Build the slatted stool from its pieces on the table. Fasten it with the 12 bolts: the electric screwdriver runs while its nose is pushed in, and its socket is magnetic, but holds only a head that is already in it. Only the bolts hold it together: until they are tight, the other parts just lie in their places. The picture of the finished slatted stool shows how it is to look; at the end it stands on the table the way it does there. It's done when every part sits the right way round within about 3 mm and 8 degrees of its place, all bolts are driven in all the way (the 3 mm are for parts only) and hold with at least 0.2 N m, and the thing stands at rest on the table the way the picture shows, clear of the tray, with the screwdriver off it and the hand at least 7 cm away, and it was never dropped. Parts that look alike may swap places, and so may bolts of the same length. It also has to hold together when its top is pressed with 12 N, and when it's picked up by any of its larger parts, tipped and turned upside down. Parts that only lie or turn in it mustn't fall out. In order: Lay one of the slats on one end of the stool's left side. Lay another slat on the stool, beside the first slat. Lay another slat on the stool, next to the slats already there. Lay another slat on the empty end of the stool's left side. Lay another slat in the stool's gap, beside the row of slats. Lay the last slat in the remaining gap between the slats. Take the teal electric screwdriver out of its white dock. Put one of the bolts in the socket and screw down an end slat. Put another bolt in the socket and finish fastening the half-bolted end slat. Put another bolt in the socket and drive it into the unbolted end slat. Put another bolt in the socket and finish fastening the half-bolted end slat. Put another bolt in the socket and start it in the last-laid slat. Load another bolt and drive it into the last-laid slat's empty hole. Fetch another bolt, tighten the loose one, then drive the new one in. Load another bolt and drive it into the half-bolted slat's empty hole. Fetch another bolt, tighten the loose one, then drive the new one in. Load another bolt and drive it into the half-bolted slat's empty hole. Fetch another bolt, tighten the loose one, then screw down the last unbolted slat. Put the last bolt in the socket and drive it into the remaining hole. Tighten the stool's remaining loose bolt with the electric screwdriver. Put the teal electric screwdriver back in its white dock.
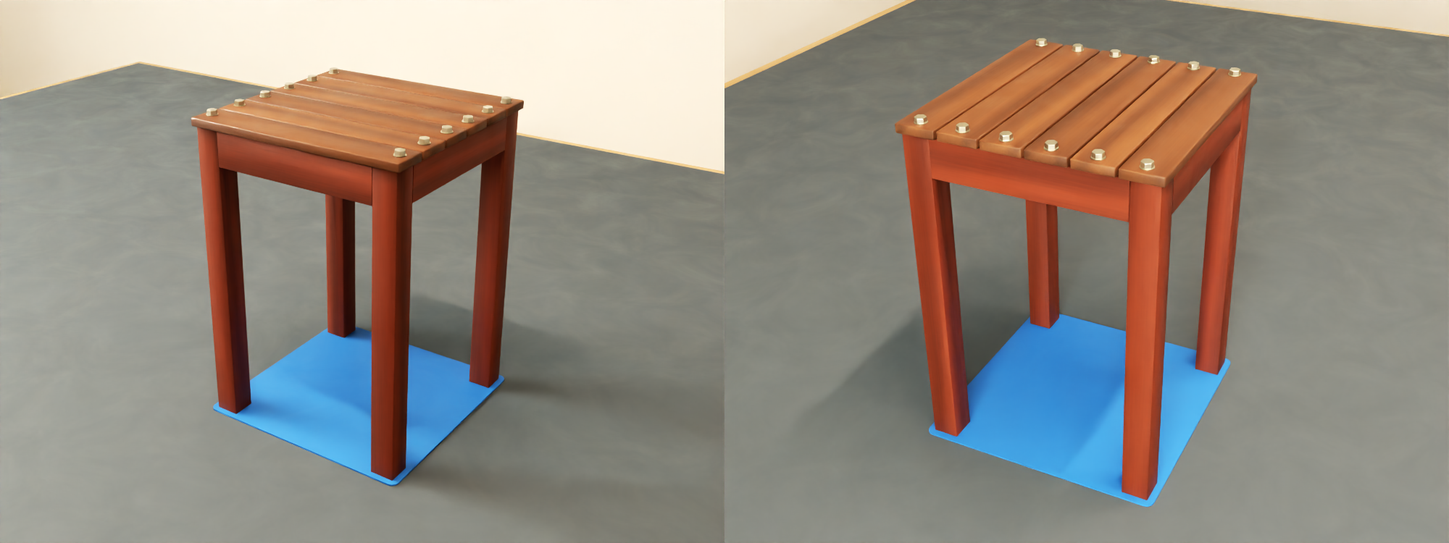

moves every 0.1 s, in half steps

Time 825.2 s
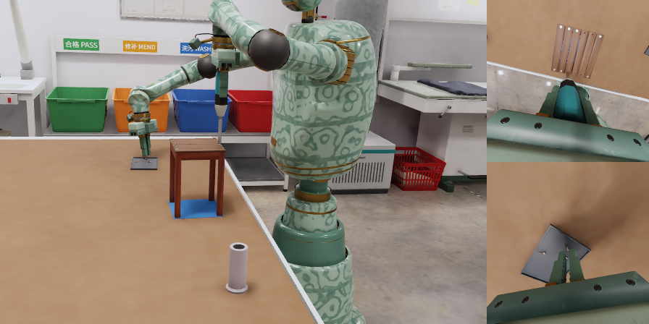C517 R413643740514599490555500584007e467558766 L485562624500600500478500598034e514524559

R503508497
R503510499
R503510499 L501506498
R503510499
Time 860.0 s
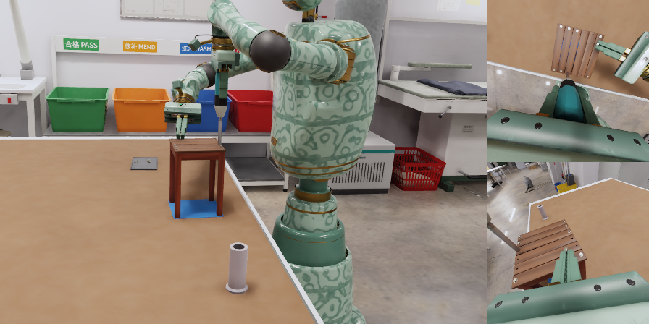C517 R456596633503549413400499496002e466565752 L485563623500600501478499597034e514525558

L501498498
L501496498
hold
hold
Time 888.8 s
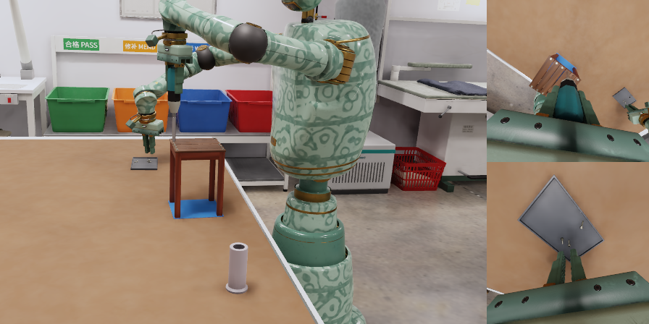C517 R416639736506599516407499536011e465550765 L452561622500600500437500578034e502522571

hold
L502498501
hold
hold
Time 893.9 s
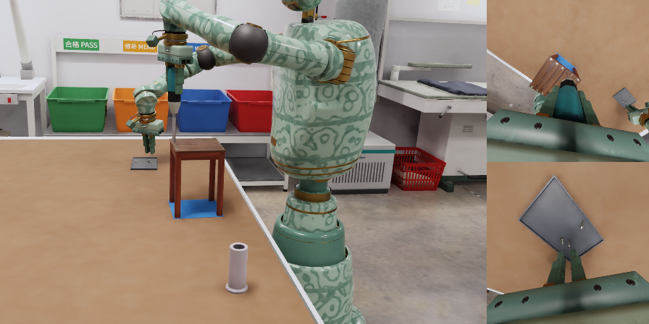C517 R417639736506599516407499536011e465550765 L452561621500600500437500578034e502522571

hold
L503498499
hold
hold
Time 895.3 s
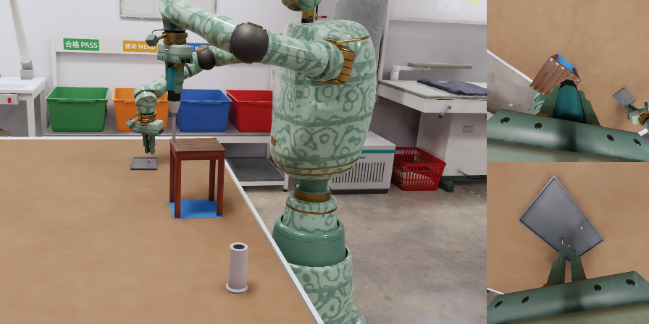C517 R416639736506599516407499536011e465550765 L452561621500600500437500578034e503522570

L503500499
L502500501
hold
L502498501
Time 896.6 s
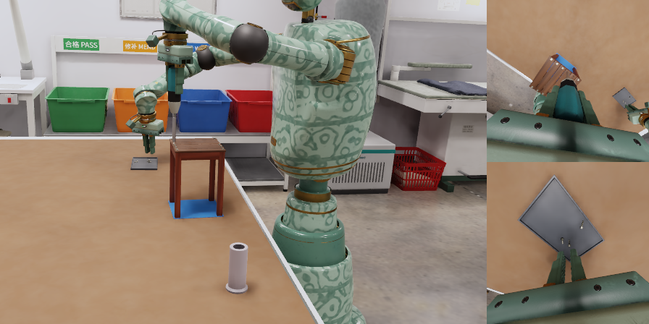C517 R417639736506599516407499536011e465550765 L452561621500600500437500578034e503522570

L502498501
L502496496
L503496499
L505496502
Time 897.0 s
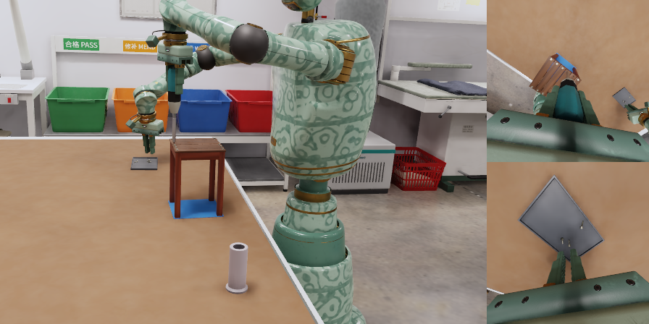C517 R417639736506599516407499536011e465550765 L452561621500600501437500578034e503522570

L501498503
L497498501
L500498500
L504498500500500500500
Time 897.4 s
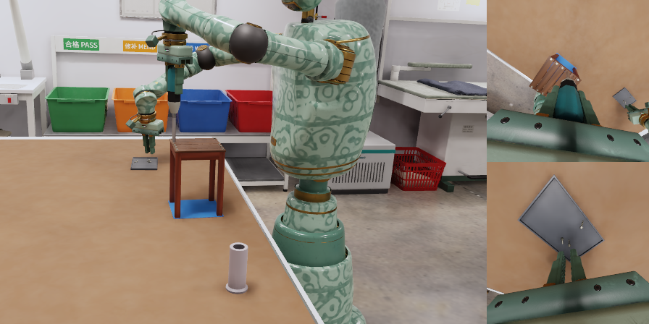C517 R416639736506599516407499536011e465550765 L452561621500600500437500578034e502522571

hold
L502498501
hold
hold
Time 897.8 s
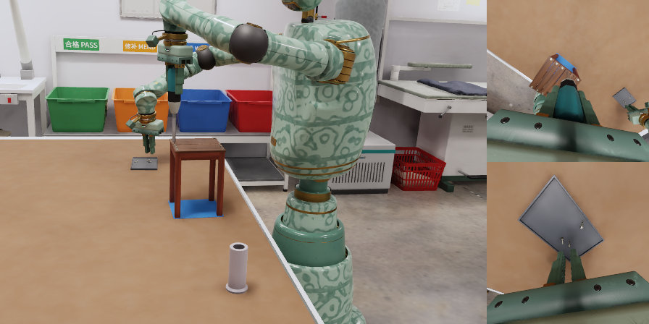C517 R416639736506599516407499536011e465550765 L452561621500600500437500578034e503522571

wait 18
L502500501
L502504501
L502508501
L502508501
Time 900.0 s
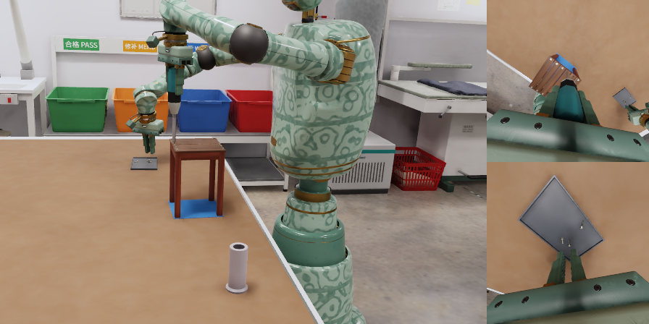C517 R417639736506599516407499536011e465550765 L452562621500600500437500578034e502522571

L501506498
L501506498
hold
hold
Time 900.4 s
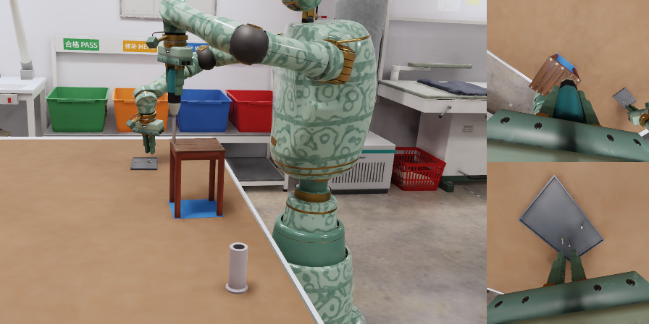C517 R417639736506599516407499536011e465550765 L452562621500600500437500578034e503522570

L502504501
hold
hold
hold
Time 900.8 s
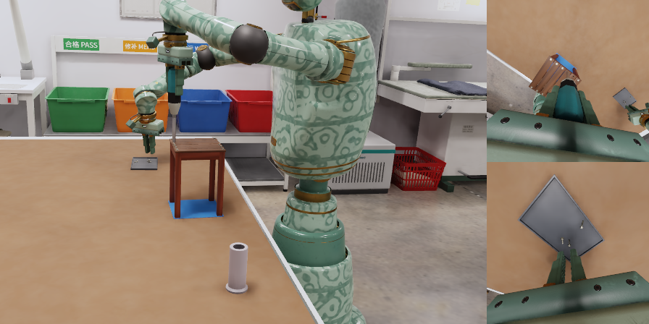C517 R417639736506599516407499536011e465550765 L452562621500600500437500578034e502522571

hold
hold
hold
hold
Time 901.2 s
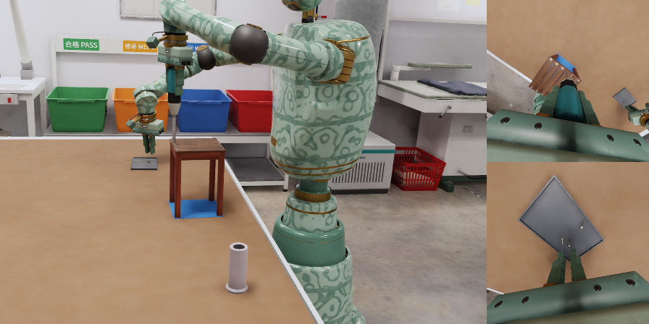C517 R417639736506599516407499536011e465550765 L452562621500600500437500578034e502522571

hold
hold
hold
hold
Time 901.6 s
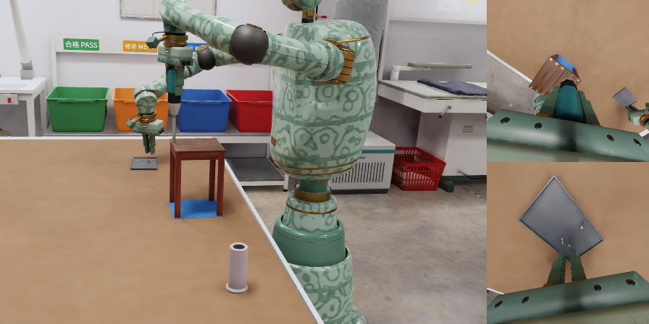C517 R417639736506599516407499536011e465550765 L452562621500600500437500578034e502522571

hold
hold
hold
hold
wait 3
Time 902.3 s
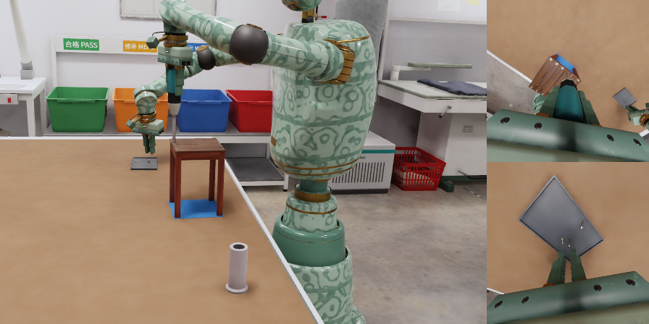C517 R417639736506599516407499536011e465550765 L452562621500600500437500578034e502522571

hold
hold
hold
hold
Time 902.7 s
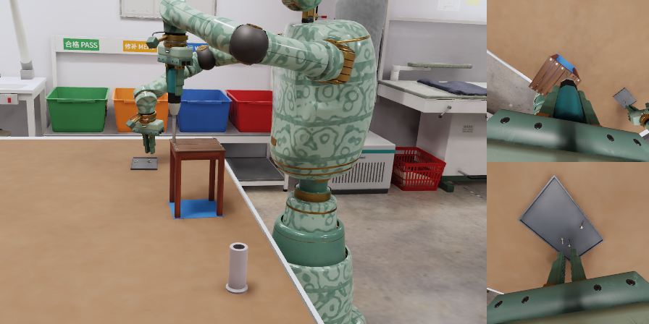C517 R417639736506599516407499536011e465550765 L452562621500600500437500578034e502522571

hold
hold
hold
hold
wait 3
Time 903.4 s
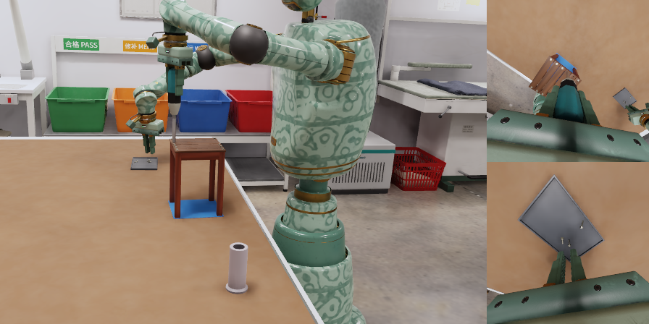C517 R417639736506599516407499536011e465550765 L452562621500600500437500578034e502522571

hold
hold
hold
hold
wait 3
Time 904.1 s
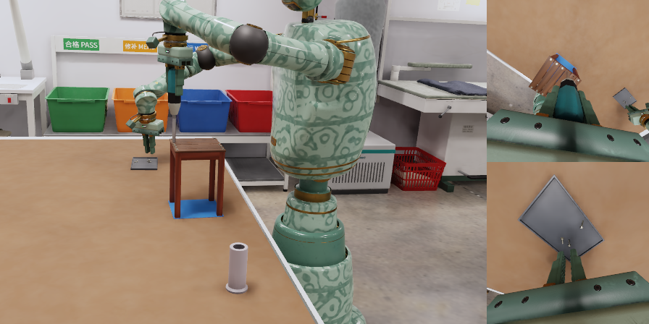C517 R417639736506599516407499536011e465550765 L452562621500600500437500578034e502522571

hold
hold
hold
hold
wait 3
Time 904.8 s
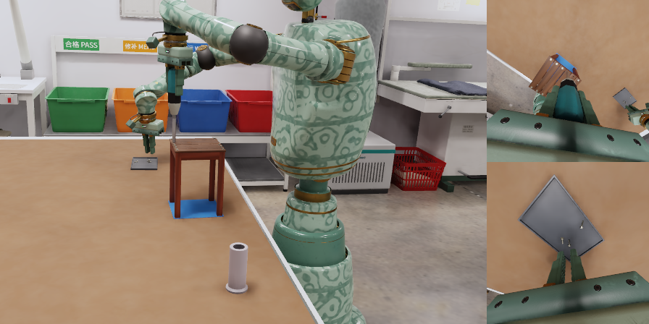C517 R417639736506599516407499536011e465550765 L452562621500600500437500578034e502522571

hold
hold
hold
hold
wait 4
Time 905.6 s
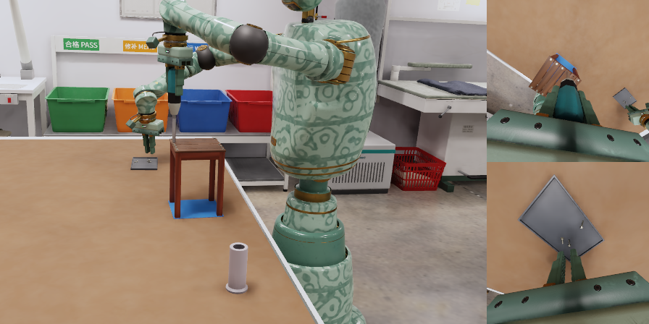C517 R417639736506599516407499536011e465550765 L452562621500600500437500578034e502522571

hold
hold
hold
hold
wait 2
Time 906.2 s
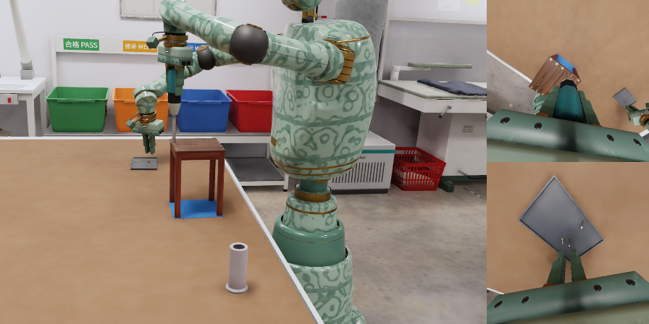C517 R417639736506599516407499536011e465550765 L452562621500600500437500578034e502522571

hold
hold
hold
hold
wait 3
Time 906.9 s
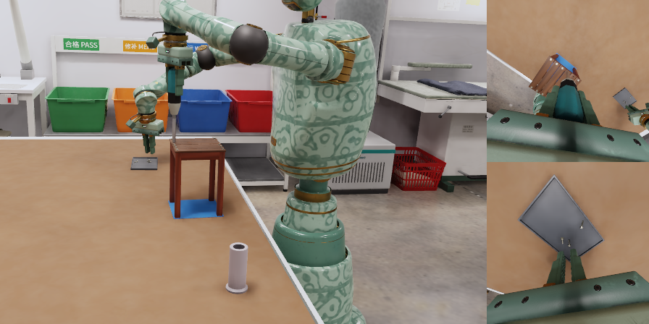C517 R417639736506599516407499536011e465550765 L452562621500600500437500578034e502522571

hold
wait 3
R502504501
R501512503500502500500
R499520506500504500500
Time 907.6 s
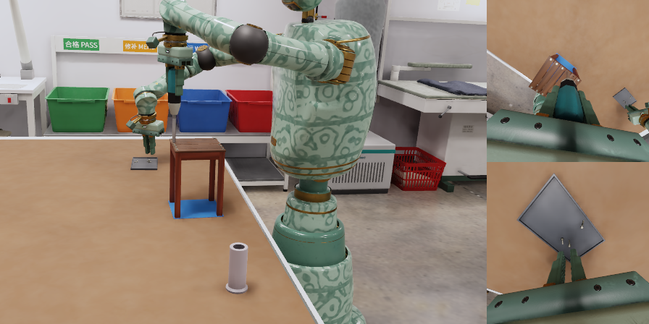C517 R417640737506599516407499536011e465550765 L452562621500600500437500578034e502522571

R499526508500504500500
R499526508
R500522504500502500500
R501516503
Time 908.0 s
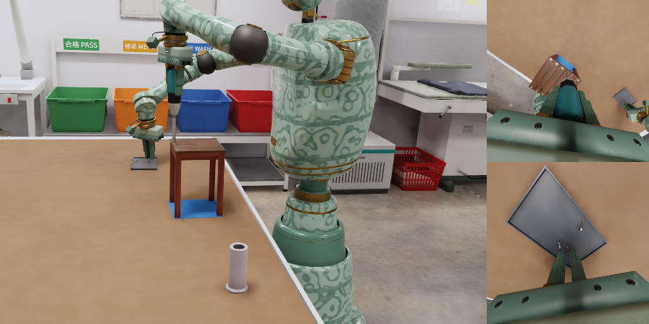C517 R416646738506598516408500538011e465554763 L452562621500600500437500578034e502522571

R499508502
R499504502
hold
hold
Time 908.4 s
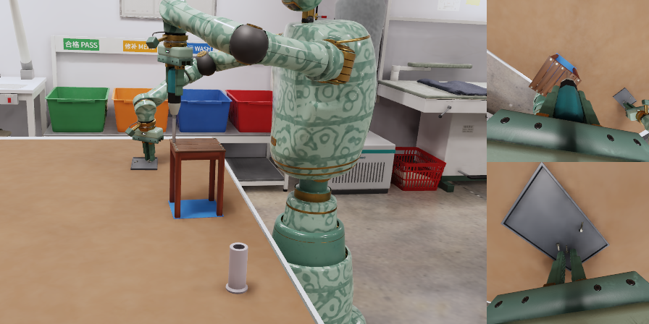C517 R416647738506599516408500538011e465555762 L452562621500600500437500578034e502522571

R502498501500500500497
R502498501500500500509
hold
R500500500500500500497
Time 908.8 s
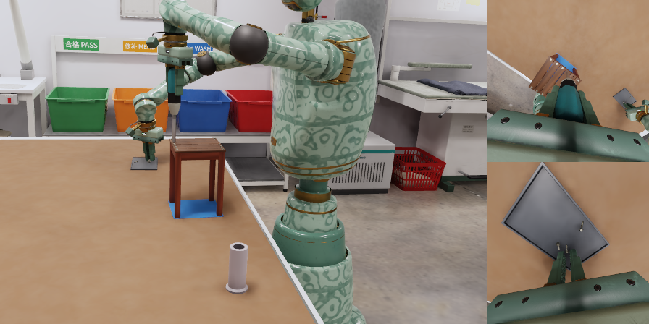C517 R416647739506599516408500538009e465555763 L452562621500600500437500578034e502522571

hold
L500496500
hold
L502500501
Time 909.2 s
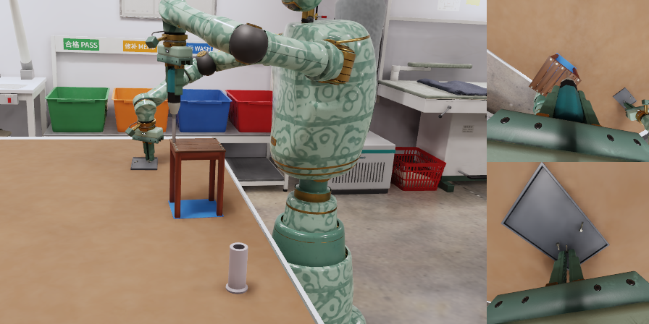C517 R416647739506599516408500538006e465555763 L452562621500600500437500578034e502522571

hold
hold
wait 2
R502498501
R500496500
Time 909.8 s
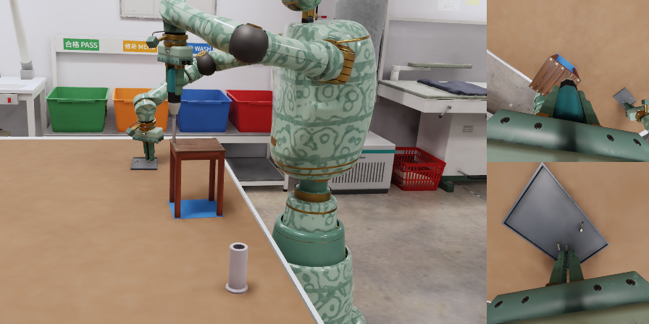C517 R416647739506599516408500538006e465555763 L452562621500600500437500578034e502522571

R500492500
R497490501
R497490503
R494494504
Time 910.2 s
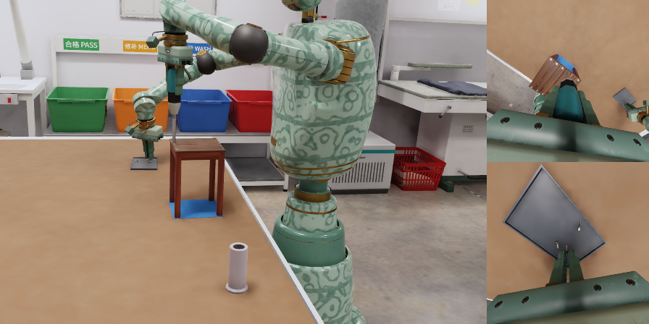C517 R416645739506599516408500538006e465554763 L452562621500600500437500578034e502522571

R494498504
R495504502
R496508500
R498508499
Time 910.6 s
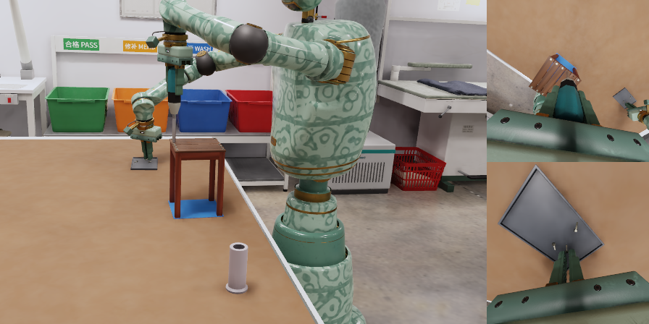C517 R414646739506599516408500538006e465555762 L452562621500600500437500578034e502522571

R500506500
hold
R500500500500500500505
hold
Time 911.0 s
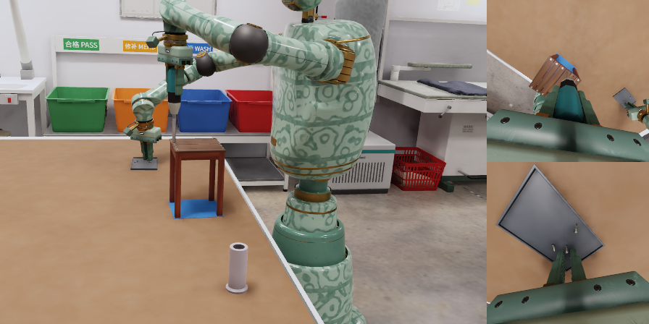C517 R414647739506599516408500538011e465555761 L452562621500600500437500578034e502522571

hold
hold
hold
hold
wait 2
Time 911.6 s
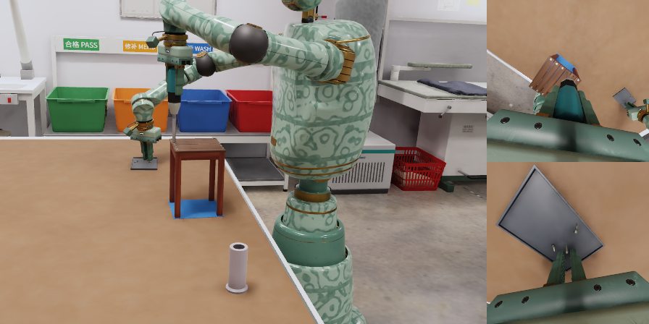C517 R414647739506599516408500538011e465556761 L452562621500600500437500578034e502522571

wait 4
R502498501
R502494501
R502486496502500501497
R503478488505500498506 L502502501
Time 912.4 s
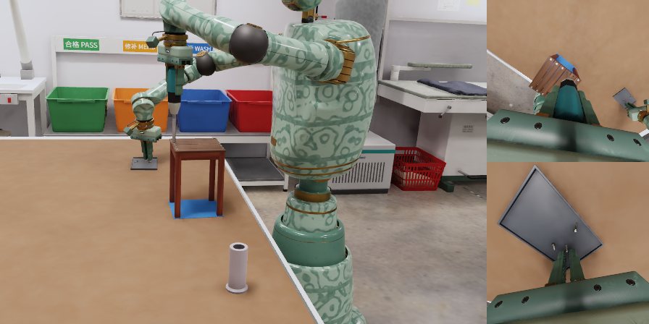C517 R414646739506598516408499538007e465555762 L452562621500600500437500578034e502522571

R506474481511500496500
R511474474519500493500
R514478473521502492500
R511482476517502492500
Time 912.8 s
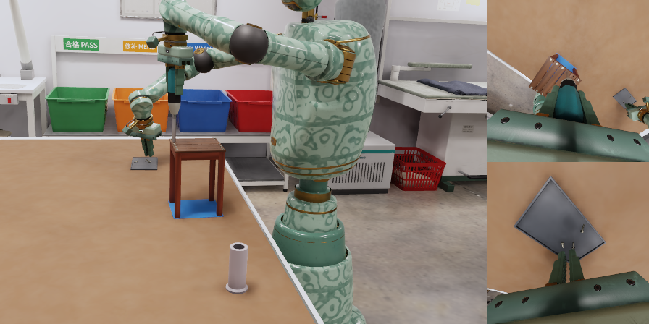C517 R416641734510596527408499539007e462552755 L452562621500600500437500578034e502522571

R508488486511502494500
R505494494
hold
R500498500
hold
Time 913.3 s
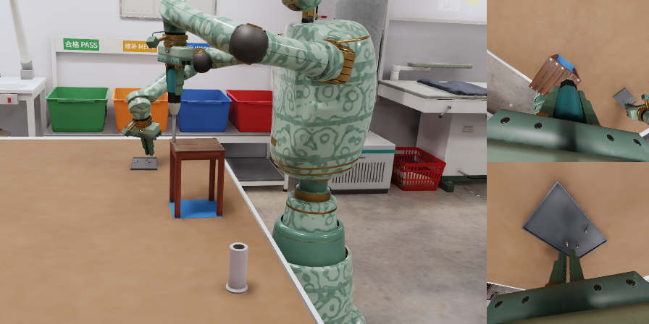C517 R417639732513594532408499539007e461551751 L452562621500600500437500578034e502522571

hold
hold
hold
hold
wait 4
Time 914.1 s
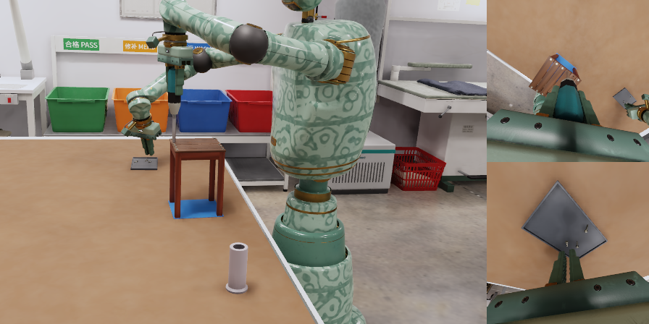C517 R417639732513594532408499539007e461551751 L452562621500600500437500578034e502522571

hold
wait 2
R502502501500502500500
R504506502500506500500
R504514502500512500500
